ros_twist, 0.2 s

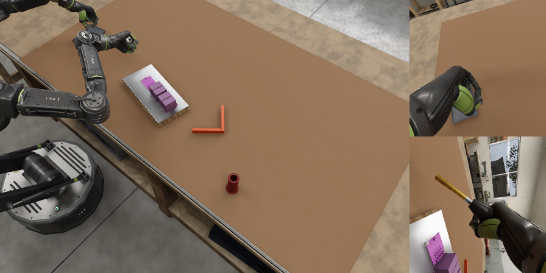R 576 -297 930, 36 -59 -72, 93 26 26, 0, tips 35 63 103, 20 36 70, 5 35 70, -9 31 64, -22 31 61. L 602 56 858, -15 -39 -91, -96 -17 24, 0, tips 18 -40 105, 19 -52 107, 6 -45 63, -10 -43 56, -22 -42 51. Base. Camera -36 -1171 1863, 42 35 -84, 64 -77 0

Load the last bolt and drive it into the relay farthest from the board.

right_twist: {linear: {x: 0.062, y: 0.211, z: -0.038}, angular: {x: 0.56, y: -0.05, z: 0.12}}
right_gripper: {position: 0.000}
right_thumb: {thumb_x: 0.000, thumb_y: 0.000, thumb_z: 0.000}
right_index: {index_x: -0.002, index_y: 0.005, index_z: -0.005}
right_middle: {middle_x: 0.000, middle_y: 0.000, middle_z: 0.000}
right_ring: {ring_x: 0.000, ring_y: 0.000, ring_z: 0.000}
right_little: {little_x: 0.000, little_y: 0.000, little_z: 0.000}
left_twist: {linear: {x: -0.025, y: -0.058, z: 0.068}, angular: {x: -0.36, y: 0.04, z: -0.54}}
left_gripper: {position: 0.000}
left_thumb: {thumb_x: 0.000, thumb_y: 0.000, thumb_z: 0.000}
left_index: {index_x: 0.000, index_y: 0.000, index_z: 0.000}
left_middle: {middle_x: 0.000, middle_y: 0.000, middle_z: 0.000}
left_ring: {ring_x: 0.000, ring_y: 0.000, ring_z: 0.000}
left_little: {little_x: 0.000, little_y: 0.000, little_z: 0.000}
cmd_vel: {linear: {x: 0.000, y: 0.000}, angular: {z: 0.00}}
